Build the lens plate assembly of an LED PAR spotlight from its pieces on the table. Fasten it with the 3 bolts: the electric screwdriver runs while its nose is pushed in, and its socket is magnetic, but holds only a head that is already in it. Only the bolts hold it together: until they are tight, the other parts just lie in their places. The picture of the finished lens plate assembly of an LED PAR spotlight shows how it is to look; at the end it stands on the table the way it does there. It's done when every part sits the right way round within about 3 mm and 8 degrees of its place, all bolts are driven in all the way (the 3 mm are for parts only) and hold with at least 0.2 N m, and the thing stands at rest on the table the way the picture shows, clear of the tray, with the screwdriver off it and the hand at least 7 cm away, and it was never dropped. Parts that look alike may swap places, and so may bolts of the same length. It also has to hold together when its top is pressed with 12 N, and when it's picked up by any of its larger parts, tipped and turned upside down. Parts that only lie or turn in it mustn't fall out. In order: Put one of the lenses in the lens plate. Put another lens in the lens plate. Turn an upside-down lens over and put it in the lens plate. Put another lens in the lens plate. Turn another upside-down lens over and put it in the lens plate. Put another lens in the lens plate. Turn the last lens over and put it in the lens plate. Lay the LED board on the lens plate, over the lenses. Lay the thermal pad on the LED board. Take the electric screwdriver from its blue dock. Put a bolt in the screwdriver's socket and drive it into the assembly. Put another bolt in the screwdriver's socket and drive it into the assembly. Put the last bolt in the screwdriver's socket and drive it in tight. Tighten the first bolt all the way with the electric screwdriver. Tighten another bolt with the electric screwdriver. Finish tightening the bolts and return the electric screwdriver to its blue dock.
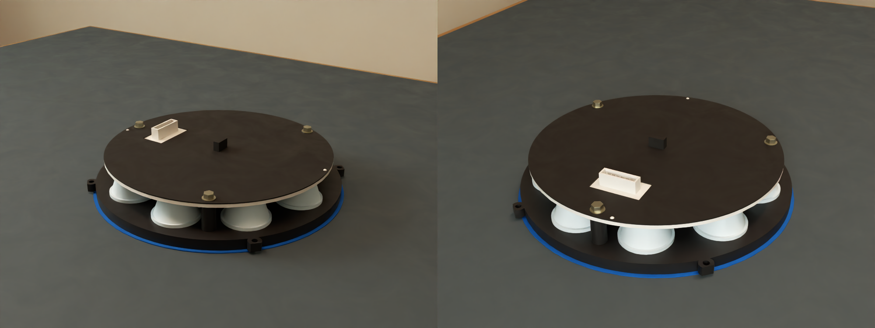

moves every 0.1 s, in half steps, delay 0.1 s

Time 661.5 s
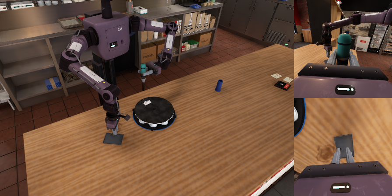C540 R456716429500600503481503402017e399617467 L492660507424495435435500576036e550629625

hold
R497496503500500500505
hold
R500498503
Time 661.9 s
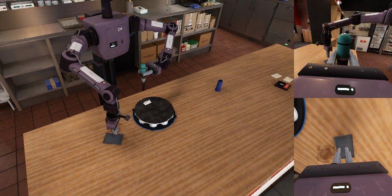C540 R456716429500600503481503402012e399617467 L492660507424495435435500576036e550629625

R500498503
hold
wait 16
R499498501499502501500
R500500500499508501500
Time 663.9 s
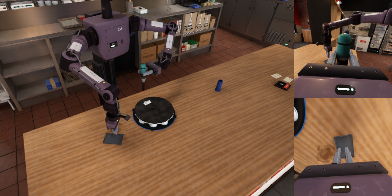C540 R456716429500600503480503402012e400617467 L492660507424495435435500576036e550629625

R501502501500518500500
R503502500500526500500
R503502500500530500500
R504504501500534500500
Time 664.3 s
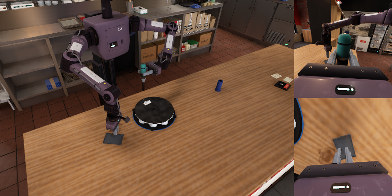C540 R456717428500600503466503406012e400618467 L492660507424495435435500576036e550629625

R506504500500536500500
R504506499500538500500
R504506499499538499500
R504504499499536499500
